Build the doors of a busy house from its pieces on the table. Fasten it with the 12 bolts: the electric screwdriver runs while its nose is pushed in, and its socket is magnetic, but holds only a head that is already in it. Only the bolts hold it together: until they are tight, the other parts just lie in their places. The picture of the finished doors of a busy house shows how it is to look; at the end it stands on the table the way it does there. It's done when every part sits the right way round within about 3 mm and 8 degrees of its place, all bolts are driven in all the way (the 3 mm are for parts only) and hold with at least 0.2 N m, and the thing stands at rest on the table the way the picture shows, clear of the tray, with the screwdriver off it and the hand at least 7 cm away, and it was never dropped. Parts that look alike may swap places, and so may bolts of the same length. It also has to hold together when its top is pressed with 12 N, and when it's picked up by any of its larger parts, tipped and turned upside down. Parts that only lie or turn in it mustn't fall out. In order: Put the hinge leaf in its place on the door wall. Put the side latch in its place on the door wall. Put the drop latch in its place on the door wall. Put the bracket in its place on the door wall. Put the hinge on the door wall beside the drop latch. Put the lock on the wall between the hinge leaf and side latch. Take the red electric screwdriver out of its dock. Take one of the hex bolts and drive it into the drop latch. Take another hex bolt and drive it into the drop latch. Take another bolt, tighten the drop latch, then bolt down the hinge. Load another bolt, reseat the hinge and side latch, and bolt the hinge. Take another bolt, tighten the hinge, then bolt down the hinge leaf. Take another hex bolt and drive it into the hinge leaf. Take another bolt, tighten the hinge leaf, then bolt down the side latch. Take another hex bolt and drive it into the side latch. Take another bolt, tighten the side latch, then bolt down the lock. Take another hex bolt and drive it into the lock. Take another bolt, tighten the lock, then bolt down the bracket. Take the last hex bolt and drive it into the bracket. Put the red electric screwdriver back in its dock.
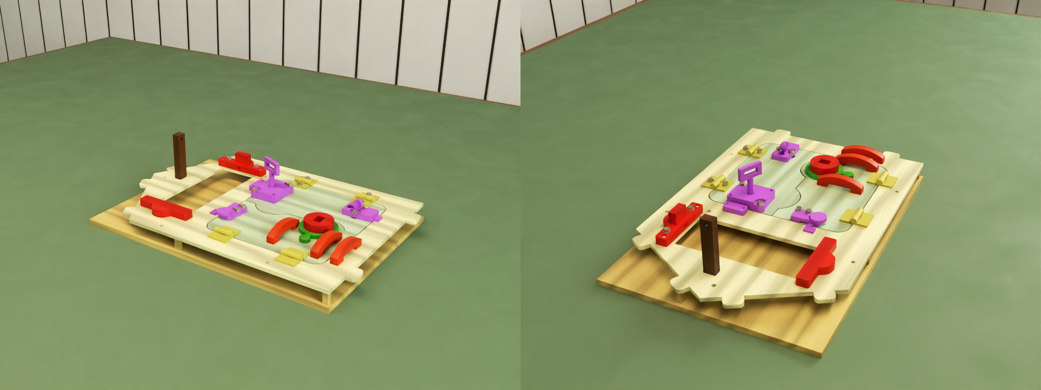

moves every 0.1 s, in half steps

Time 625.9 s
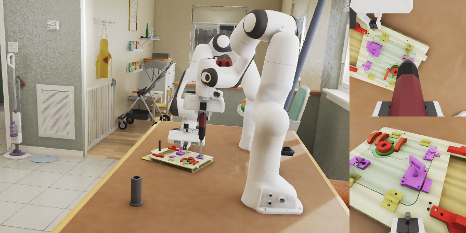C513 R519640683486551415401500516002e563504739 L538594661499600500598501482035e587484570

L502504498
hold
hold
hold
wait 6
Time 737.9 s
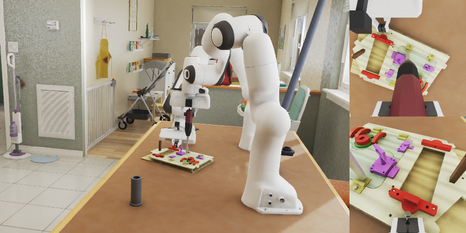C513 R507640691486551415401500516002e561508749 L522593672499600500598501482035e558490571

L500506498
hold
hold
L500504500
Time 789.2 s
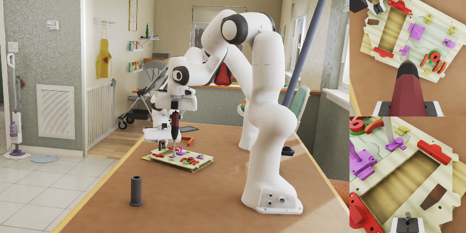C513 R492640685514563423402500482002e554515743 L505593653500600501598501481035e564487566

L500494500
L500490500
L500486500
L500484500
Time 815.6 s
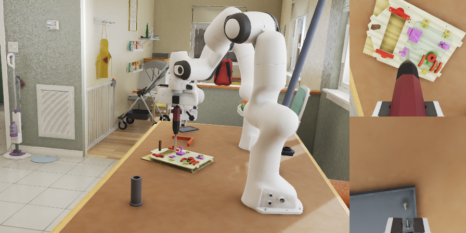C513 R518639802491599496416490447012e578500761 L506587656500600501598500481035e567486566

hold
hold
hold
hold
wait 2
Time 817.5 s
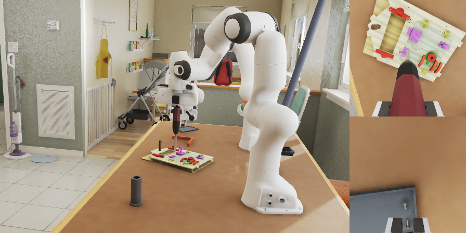C513 R518639802491599496416490447012e578500761 L506587656500600501598500481035e567486566

hold
hold
hold
hold
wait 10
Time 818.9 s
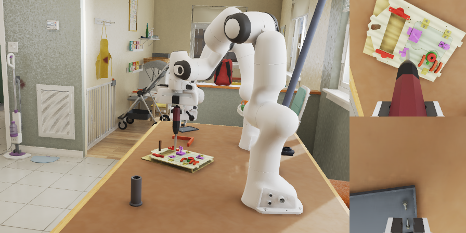C513 R518639802491599496416490447012e578500761 L506587656500600501598500481035e567486566

hold
hold
hold
hold
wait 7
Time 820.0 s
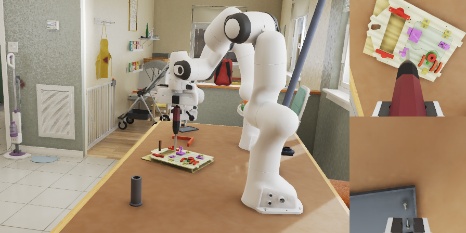C513 R518639802491599496416490447012e578500761 L506587656500600501598500481035e567486566

hold
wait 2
R500502500500498500500 L500500500
R502510500500492500500 L500504498e486502494
R502518502500488500500 L498508496
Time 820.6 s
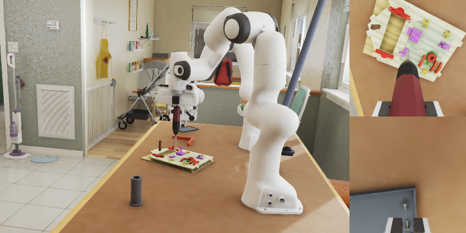C513 R519640802491599496417490445012e578500761 L506587656500600501598501481035e566486565

R500518502500486500500 L498508496
R498514502500488500500 L502506498
R498512500 L502504500
R500514498
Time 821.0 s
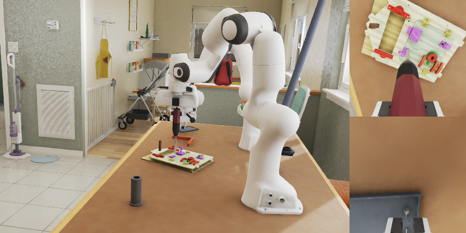C513 R518643803491599495422490438012e577502764 L506589655500600501598500481035e564486564

R500512498 L500500500
R500506500 L500502500
R500504500
R502504500 L500500498
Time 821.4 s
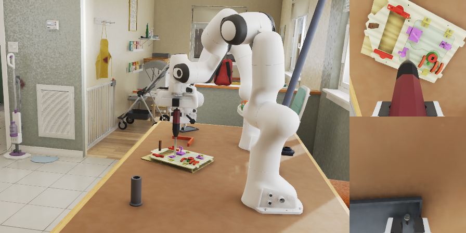C513 R518645802491599495422490438012e576503765 L506590655500600501598500481035e564487564

L500500498
R500502500 L498502500
L500504500
R500502500 L500502500498500500500
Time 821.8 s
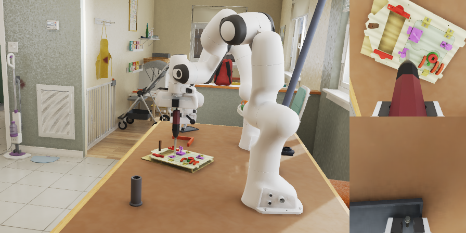C513 R519646802491599495422490438012e576504765 L506591655500600501598500481035e563487564

R500502500 L500500500
hold
hold
L502498500
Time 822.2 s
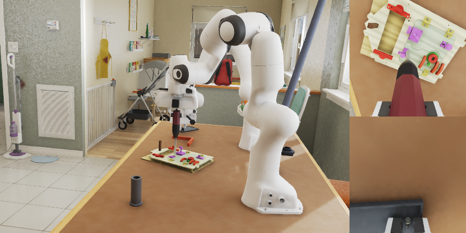C513 R519646802491599495422490438012e575504765 L506591655500600501598500481035e562487564

R500502500
L502496500
hold
R500498500500500500495 L500498502
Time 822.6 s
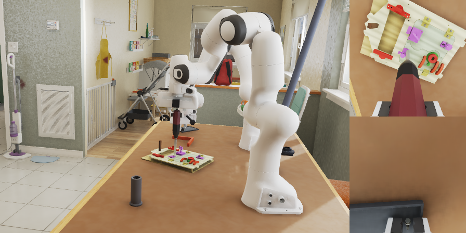C513 R519646802491599495422490438012e575504765 L506591655500600501598501481035e563487564

L500498502
L500496500
R500502498500500500497
hold
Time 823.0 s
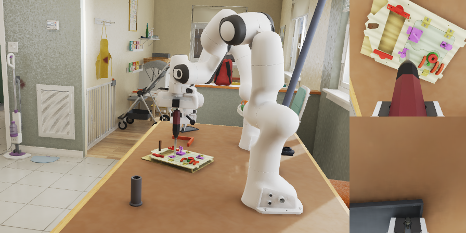C513 R519646802491599495422490438006e575504765 L506591655500600501598501481035e563487564

R500500500
R502500502500500500505
R504500504
R508500506
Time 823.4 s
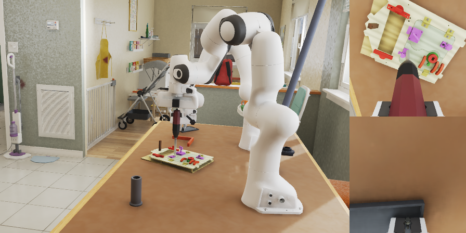C513 R519646803491599495422490438006e576504765 L506591655500600501598501481035e563487564

R508502506
R506502506500500500515
R504502502500500500506
hold
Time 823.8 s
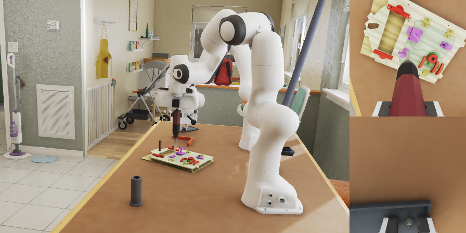C513 R520646804491599495422490438021e576504766 L506591655500600501598501481035e563487564

hold
hold
hold
R498498502
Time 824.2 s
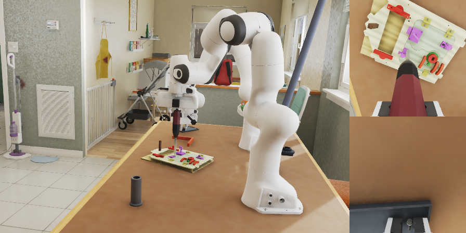C513 R520646804491599495422490438012e576504766 L506591655500600501598501481035e563487564

R496490504502500496500
R496482506504500494500
R494484508506500492500
R494492508508500490500
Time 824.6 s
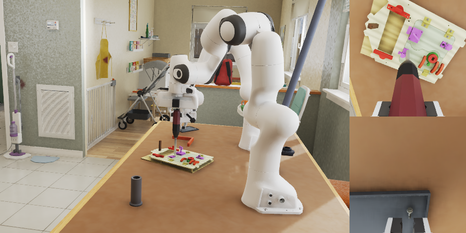C513 R519644805496600498421496438012e575503763 L506591655500600501598501481035e563487564

R492494506508500492500
R494494506504500494500
R496496504502500498500
R498500500
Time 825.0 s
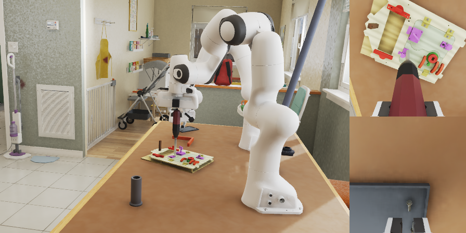C513 R518643806499600501421500438012e573503760 L506591655500600501598501481035e563487564

hold
hold
hold
hold
hold
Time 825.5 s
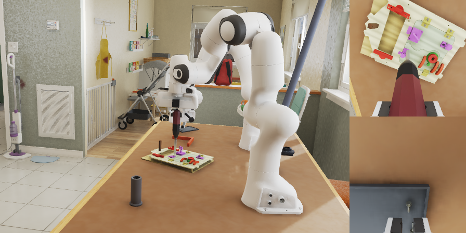C513 R518643806499600501421500438012e573503760 L506591655500600501598501481035e563487564

hold
hold
hold
hold
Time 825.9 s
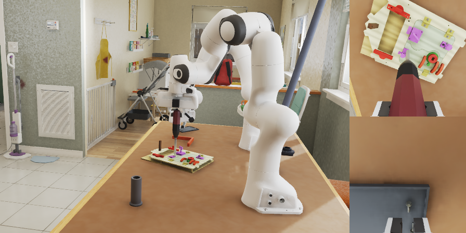C513 R518643806499600501421500438012e573503760 L506591655500600501598501481035e563487564

hold
hold
hold
hold
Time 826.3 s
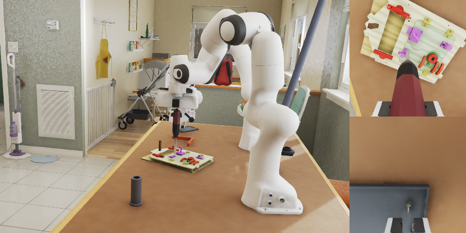C513 R518643806499600501421500438012e573503760 L506591655500600501598501481035e563487564

hold
hold
hold
hold
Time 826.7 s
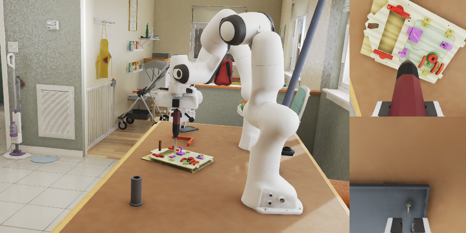C513 R518643806499600501421500438012e573503760 L506591655500600501598500481035e563487564

hold
hold
hold
hold
